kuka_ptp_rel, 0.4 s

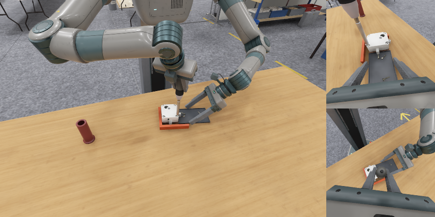R joints 70 35 -73 102 -77 88 110, 512 -80 202, -36 35 -87, 71 71 0, 32. L joints 39 30 -63 96 84 -63 122, 497 -9 19, -18 -69 -71, -97 25 0, 96. Torso joints 754. Base. Camera 994 -313 589, -69 23 -69, 32 95 0

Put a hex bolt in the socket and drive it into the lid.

R: PTP_REL {A1 -0.48, A2 0.22, A3 0.15, A4 -0.23, A5 0.20, A6 -0.26, A7 -0.66}
R: GRIP(22.5)
L: GRIP(85.6)
